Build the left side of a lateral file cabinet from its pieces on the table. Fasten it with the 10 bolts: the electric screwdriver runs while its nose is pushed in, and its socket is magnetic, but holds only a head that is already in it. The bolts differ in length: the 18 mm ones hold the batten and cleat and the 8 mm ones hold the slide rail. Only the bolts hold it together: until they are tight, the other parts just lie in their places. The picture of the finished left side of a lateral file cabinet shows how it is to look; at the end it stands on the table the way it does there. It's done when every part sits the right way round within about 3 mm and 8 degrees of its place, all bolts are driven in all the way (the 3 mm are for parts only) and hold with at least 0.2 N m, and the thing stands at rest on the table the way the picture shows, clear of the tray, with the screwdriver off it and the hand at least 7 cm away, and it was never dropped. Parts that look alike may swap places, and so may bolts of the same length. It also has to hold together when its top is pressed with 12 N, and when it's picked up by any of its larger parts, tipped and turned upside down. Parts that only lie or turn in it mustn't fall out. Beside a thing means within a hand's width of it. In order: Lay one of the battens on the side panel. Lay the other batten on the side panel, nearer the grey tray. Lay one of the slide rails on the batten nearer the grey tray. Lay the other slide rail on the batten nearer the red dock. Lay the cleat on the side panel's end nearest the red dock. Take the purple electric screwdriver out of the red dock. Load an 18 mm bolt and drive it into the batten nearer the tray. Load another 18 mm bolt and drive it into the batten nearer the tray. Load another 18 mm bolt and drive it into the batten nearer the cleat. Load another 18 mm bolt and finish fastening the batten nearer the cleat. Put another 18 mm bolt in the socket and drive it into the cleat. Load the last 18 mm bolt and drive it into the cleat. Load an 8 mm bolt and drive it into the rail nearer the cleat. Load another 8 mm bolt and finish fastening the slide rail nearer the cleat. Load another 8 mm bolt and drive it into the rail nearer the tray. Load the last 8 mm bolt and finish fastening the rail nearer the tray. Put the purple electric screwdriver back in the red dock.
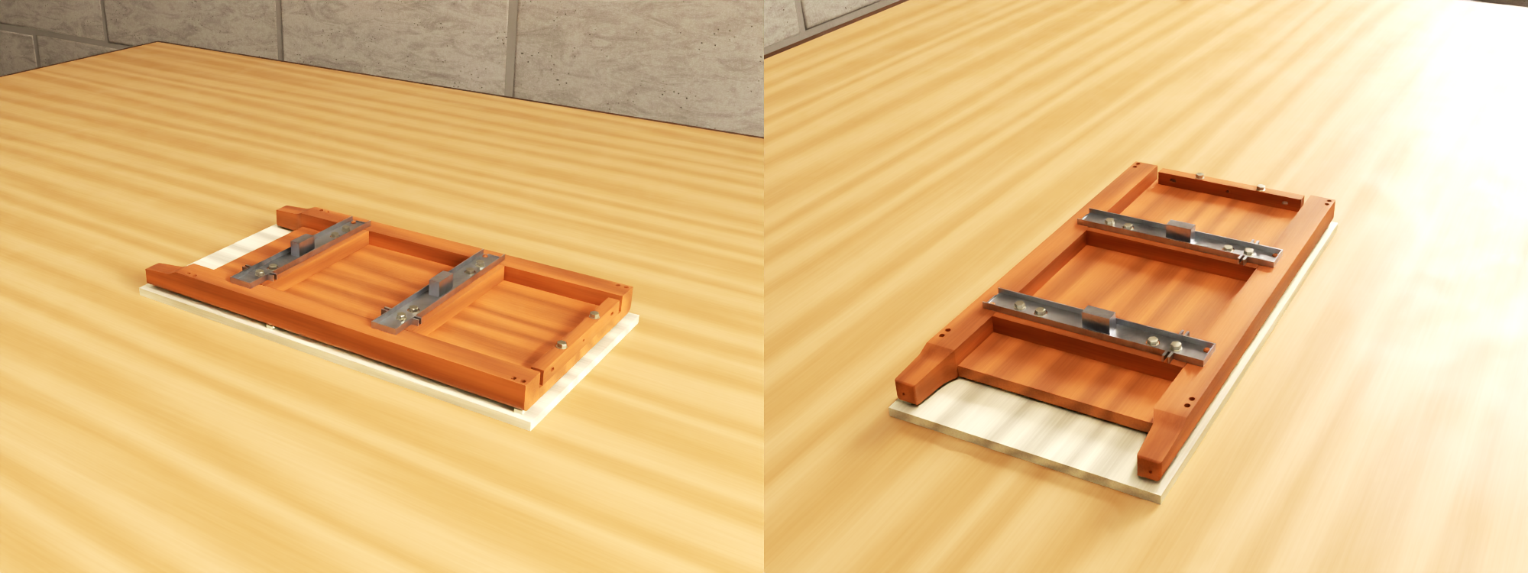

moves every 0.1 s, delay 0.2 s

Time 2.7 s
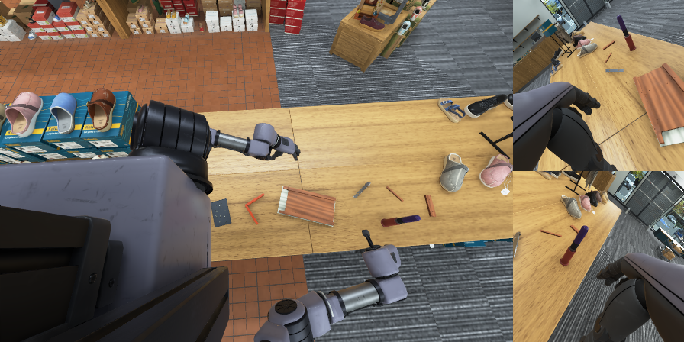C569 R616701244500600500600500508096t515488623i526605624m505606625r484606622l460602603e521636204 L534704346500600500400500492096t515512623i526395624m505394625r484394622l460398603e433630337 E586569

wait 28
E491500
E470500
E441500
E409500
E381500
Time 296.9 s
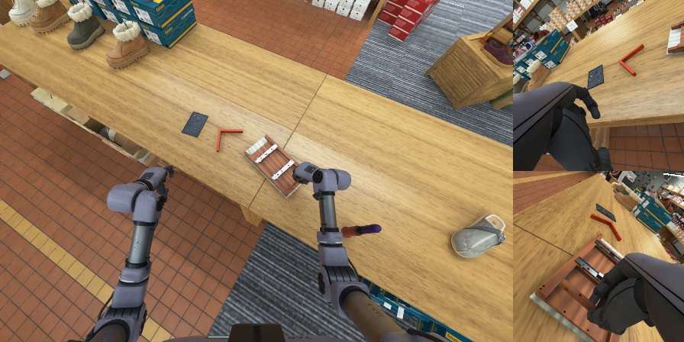C569 R548704318498600502428497569003t515536624i521555625m505554625r488543556l472541551e556650223 L412678306500600500499500400026t516482608i523425610m505456574r489460566l473462559e413646203 E500569

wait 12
R501504499500499500500
R503509498
R504512497501498500500
R504513497
R503512497
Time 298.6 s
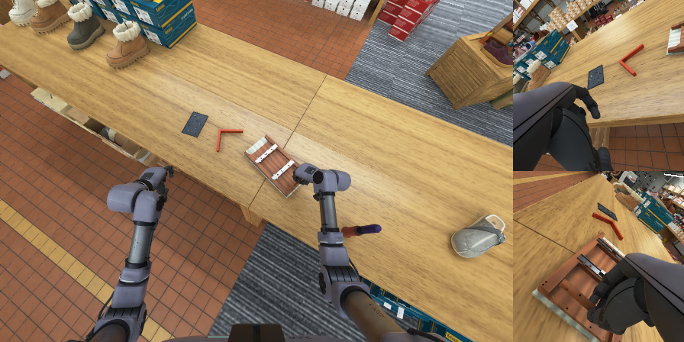C569 R549706317498600502427497568003t515536624i521555625m505554625r488543556l472541551e557650223 L412678306500600500499500400026t516482608i523425610m505456574r489460566l473462559e413646203 E500569

R501509499
R500507500
R500504501
R500502500
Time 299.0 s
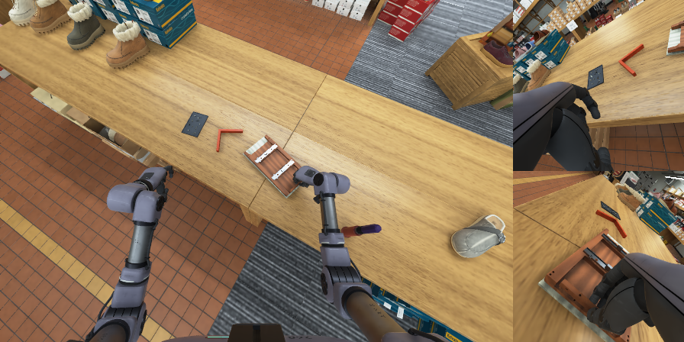C569 R550711316498600503426497567003t515536624i521555625m505554625r488543556l472541551e558650222 L412678306500600500499500400026t516482608i523425610m505456574r489460566l473462559e413646203 E500569

hold
hold
Ri500495499
hold
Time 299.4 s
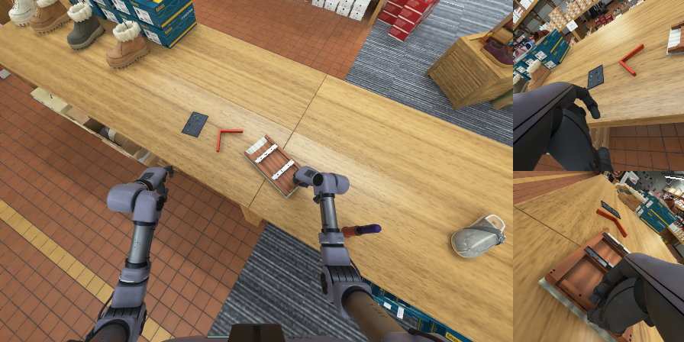C569 R550712316498600503426497567003t515536624i521555625m505554625r488543556l472541551e558650223 L412678306500600500499500400026t516482608i523425610m505456574r489460566l473462559e413646203 E500569

hold
hold
hold
hold
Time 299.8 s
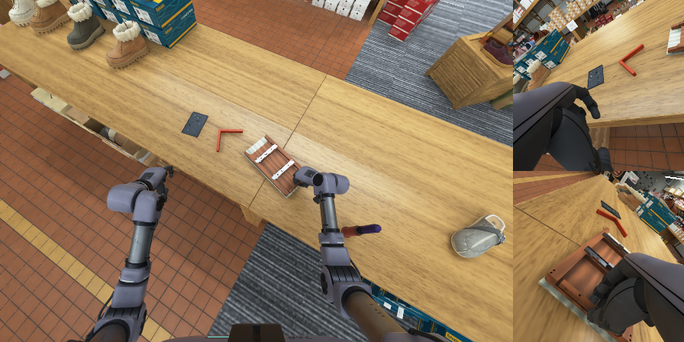C569 R550712316498600503426497567003t515536624i521556626m505554625r488543556l472541551e558650223 L412678306500600500499500400026t516482608i523425610m505456574r489460566l473462559e413646203 E500569

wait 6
R500500500500499500500
R501501500499499501500
R501501501
R501501501
R500502500
R500503499
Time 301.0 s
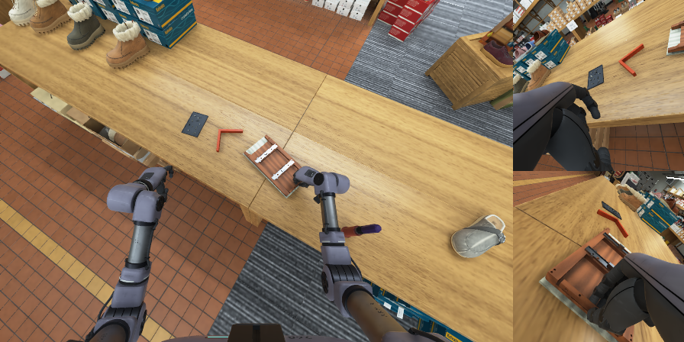C569 R550712316497600502425497566003t515536624i521555626m505554625r488543556l472541551e559650223 L412678306500600500499500400026t516482608i523425610m505456574r489460566l473462559e413646203 E500569

R500504499i500495498
hold
R500499500
R500499499
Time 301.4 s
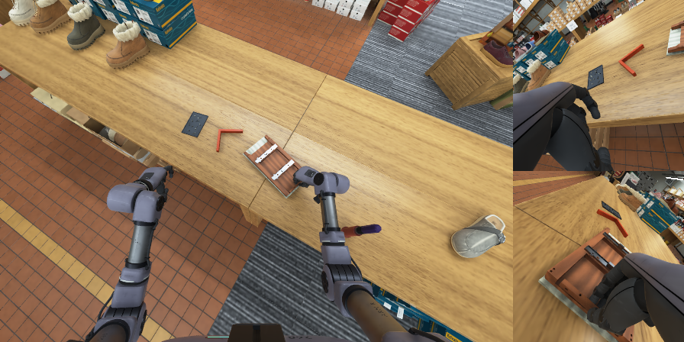C569 R550713317497600503425496566003t515536624i521555626m505553625r488543556l472541551e559650224 L412678306500600500499500400026t516482608i523425610m505456574r489460566l473462559e413646203 E500569

hold
hold
hold
hold
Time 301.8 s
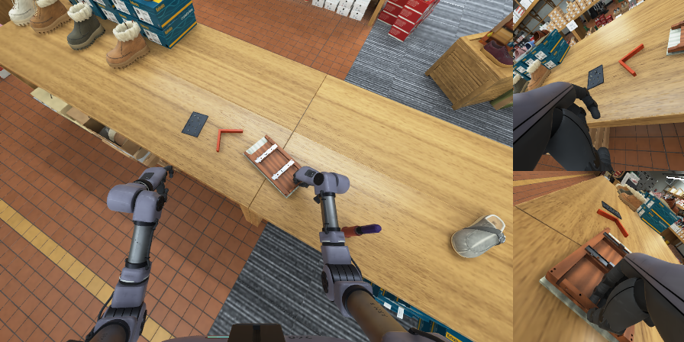C569 R550714318497600502425496566003t515536624i521555626m505553625r488543556l472541551e559652225 L412680307500600500499500400026t516482608i523425610m505456574r489460566l473462559e414648204 E500569

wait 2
Rt501507498i500497499m500496499
Rt500502500i500499500m500499500
Rt500499500i500501500m500501500
hold
Rt500499499m500501499
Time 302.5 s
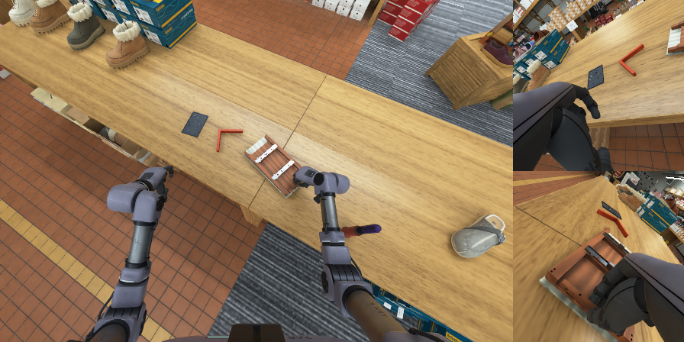C569 R550712316497600502425496566005t515535625i521556626m505554625r488543556l472541551e559650224 L412678306500600500499500400026t516482608i523425610m505456574r489460566l473462559e413646203 E500569

Ri500501500m500501500
Rt500496500i500504500m500504500
Rt500493500i501508500m500508500r500499504l500498503
Rt500495500m500508500r500498506l501497505
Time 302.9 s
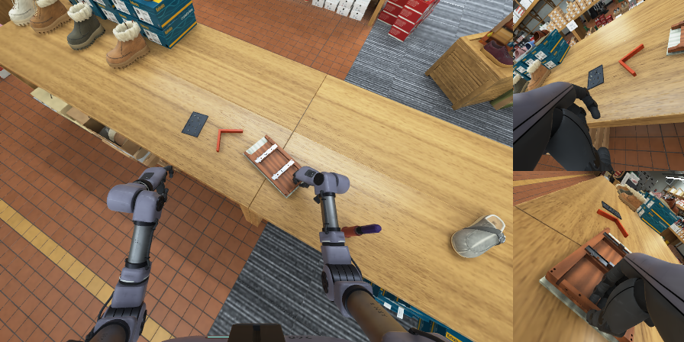C569 R550712316497600502425496566008t515534624i521557626m505556625r488543556l472541551e559650223 L412678306500600500499500400026t516482608i523425610m505456574r489460566l473462559e413646203 E500569

Rt500498500r500497507l501498506
Rt500501500r500499505l500499505
Rr500500504l500500504
hold
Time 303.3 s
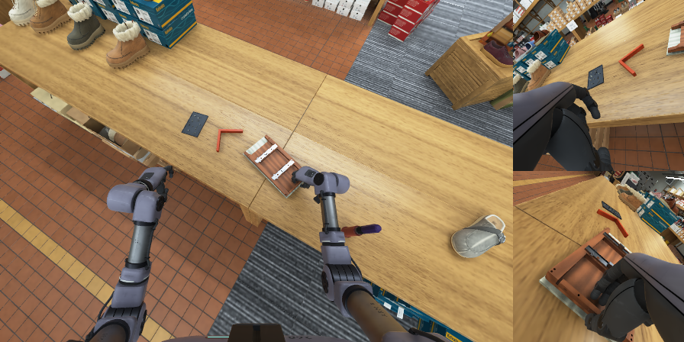C569 R550712316497600502425496566021t515528624i522565626m505564625r489540562l473538556e559650224 L412678306500600500499500400026t516482608i523425610m505456574r489460566l473462559e413646203 E500569

Rr500500502
hold
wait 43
R500493500
R500483500
